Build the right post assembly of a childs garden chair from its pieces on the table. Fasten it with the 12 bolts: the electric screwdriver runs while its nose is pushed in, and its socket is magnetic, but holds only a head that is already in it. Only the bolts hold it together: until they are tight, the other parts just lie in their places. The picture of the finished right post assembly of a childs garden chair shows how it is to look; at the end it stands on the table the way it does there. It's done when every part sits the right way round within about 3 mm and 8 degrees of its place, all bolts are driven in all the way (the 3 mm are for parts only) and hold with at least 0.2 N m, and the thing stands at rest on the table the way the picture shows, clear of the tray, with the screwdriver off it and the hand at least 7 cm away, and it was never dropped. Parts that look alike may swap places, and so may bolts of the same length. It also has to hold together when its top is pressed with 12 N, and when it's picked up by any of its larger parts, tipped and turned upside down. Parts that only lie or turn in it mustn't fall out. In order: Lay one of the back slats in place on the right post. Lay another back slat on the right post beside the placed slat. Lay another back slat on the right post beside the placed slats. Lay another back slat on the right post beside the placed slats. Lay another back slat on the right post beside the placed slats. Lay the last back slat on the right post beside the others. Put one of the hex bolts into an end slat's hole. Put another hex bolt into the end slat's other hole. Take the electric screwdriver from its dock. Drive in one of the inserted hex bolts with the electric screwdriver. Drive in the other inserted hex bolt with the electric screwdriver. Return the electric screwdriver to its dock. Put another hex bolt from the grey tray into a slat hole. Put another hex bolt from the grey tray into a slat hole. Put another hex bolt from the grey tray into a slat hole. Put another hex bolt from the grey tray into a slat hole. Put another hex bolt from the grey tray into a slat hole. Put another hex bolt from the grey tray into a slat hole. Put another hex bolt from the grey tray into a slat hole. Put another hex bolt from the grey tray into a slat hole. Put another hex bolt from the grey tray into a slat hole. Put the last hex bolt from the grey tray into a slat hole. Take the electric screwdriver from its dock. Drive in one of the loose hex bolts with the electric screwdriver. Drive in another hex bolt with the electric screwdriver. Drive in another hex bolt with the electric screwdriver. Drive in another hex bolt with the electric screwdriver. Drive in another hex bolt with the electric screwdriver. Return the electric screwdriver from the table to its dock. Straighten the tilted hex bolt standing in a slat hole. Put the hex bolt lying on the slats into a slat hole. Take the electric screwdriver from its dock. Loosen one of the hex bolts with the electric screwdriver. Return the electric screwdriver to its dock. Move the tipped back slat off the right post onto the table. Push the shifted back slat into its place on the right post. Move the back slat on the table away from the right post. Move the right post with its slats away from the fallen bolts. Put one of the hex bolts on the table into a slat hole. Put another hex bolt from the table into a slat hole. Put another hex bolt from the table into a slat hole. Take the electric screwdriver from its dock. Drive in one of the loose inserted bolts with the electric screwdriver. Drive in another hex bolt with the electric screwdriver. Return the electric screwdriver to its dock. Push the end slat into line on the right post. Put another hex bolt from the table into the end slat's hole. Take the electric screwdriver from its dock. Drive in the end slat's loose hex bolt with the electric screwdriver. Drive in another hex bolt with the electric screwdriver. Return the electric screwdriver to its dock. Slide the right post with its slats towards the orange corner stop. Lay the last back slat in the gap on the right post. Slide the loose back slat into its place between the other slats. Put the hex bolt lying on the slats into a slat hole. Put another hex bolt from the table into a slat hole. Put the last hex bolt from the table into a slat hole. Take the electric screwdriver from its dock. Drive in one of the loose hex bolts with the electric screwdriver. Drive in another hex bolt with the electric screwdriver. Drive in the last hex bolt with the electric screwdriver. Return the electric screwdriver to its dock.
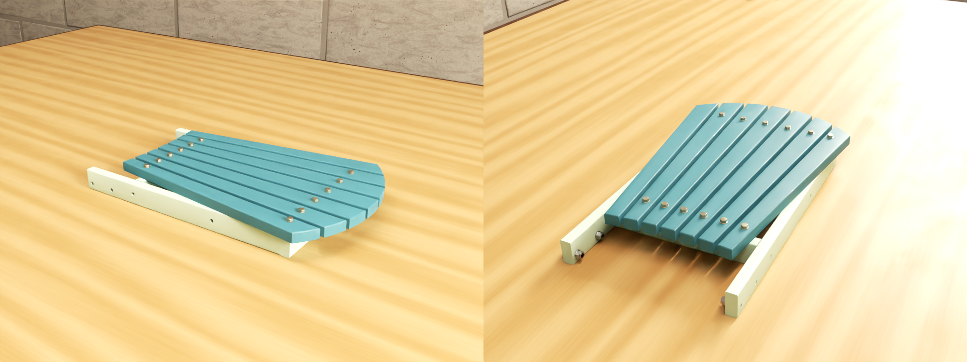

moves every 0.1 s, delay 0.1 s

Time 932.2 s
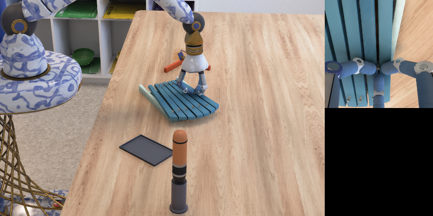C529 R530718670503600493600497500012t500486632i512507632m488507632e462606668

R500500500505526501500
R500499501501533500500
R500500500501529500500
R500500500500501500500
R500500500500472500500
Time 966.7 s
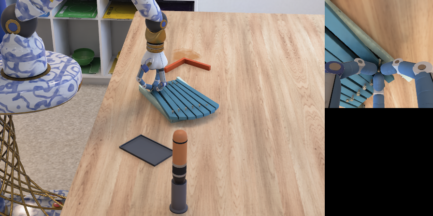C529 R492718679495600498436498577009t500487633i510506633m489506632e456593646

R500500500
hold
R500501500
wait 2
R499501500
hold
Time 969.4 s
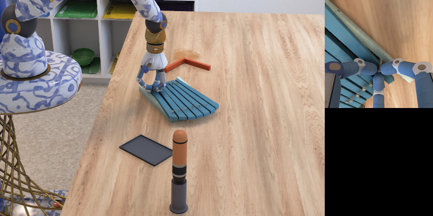C529 R492719679495600498436498577008t500488632i510506633m489506632e456593647

hold
hold
hold
hold
hold
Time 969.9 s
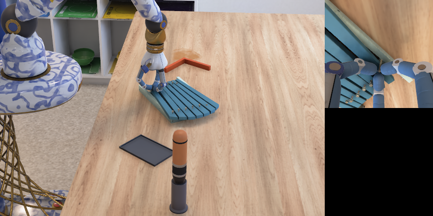C529 R492719679495600498436498577008t500488632i510506633m489506632e456593647

hold
hold
R500500500501500500500t500503501i497498500m502499501
Rt500505500i496497500m504498500
Rt500505500i495497500m504498500
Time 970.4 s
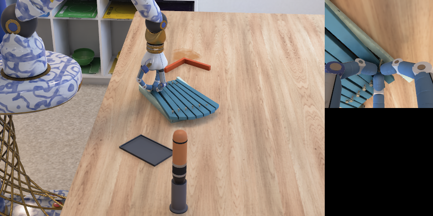C529 R492719679495600499436498577006t500489633i509505633m490506633e456593646

Rt500505500i495497500m505498500
Rt500501499i498499498m502499499
Rt500503497i495497495m505497496
hold
hold
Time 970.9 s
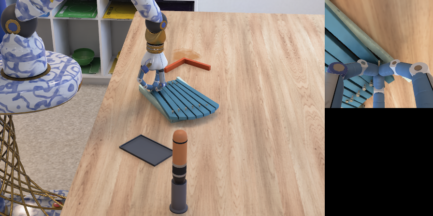C529 R492719679495600499436498577000t500492632i506504632m492504633e456593646

Ri496498497
hold
Ri497498497
hold
Rm504497496
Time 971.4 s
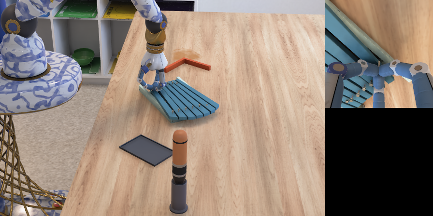C529 R492719679495600499436498577000t500492632i507504632m492504633e456593646

Ri496497497
Rm505497496
Rt500504497i495496496m506496495
R500498500
R500495500
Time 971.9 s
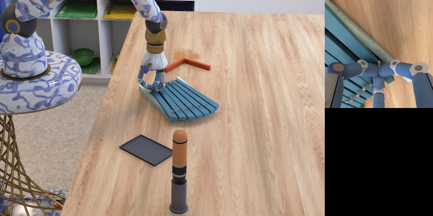C529 R492718679495600499436498577000t500492632i507504632m492504632e456593646

R500492500
R500491500i495497497
R500491500
R500492500t500504498m505497496
hold
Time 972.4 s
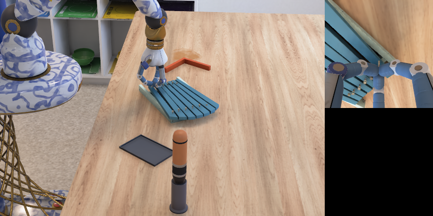C529 R492714679495600499436498577000t500492632i507504632m492504632e454591645

hold
Rt500504497
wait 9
Ri495496496
hold
Rm504497497
hold
hold
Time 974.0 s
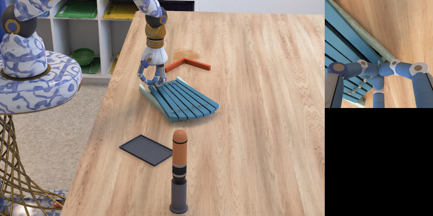C529 R492714679495600499436498577000t500492633i507504633m493504632e454590645

hold
hold
hold
hold
Ri496496496
Rt500504496
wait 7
Rm504497498
hold
hold
hold
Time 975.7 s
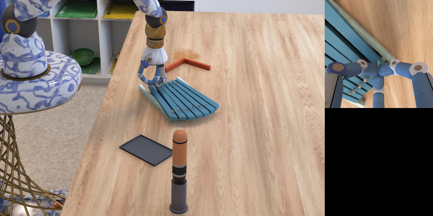C529 R492714679495600499436498577000t500491632i507503632m493504632e454590645

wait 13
R500498499m503498498
R501492499i496497497
R504487499500501500500
R510486498499505500500i497497497
R516489496498512499500
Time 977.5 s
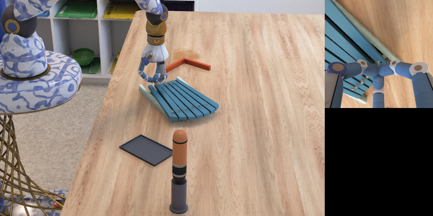C529 R494710679495600499438498579000t500491632i507503632m493504632e452589645

R518493495498521499500
R517496496497529498500
R516498495497533498500
R516498496497533497500
R515499496497533496500
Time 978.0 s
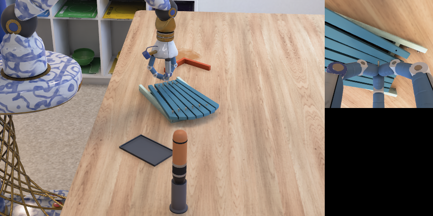C529 R503707677497600496483503599000t500491632i507503632m493504632e453589650

R515499496497533496500m502498498
R516499496498533496500
R516500496498533496500
R515500497498533496500
R515500497499533496500
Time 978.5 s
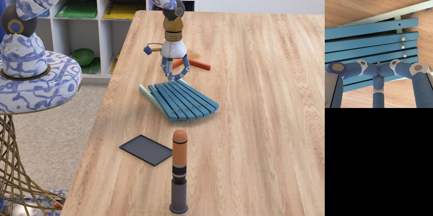C529 R511707676501600493537506593000t500492632i507504632m492504632e454591655

R516500496499532495500
R516500496499532495500
R516500496499533495500m502498499
R515500496499533495500
R515500495499533494500
